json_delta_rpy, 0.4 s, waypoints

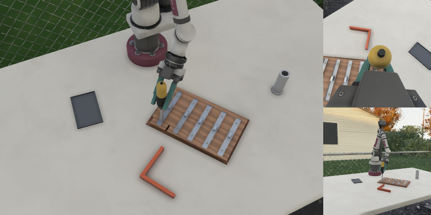R 353 -103 140, 36 -51 -78, -81 -58 1, 33. Camera 942 -367 1071, -51 23 -83, 42 91 0

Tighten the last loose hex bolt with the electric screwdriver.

{"arm": {"position": {"x": 0.3, "y": 0.7, "z": 5.4}, "rotation": {"roll": 0.5, "pitch": -0.2, "yaw": 2.0}, "grip": 0.00}}
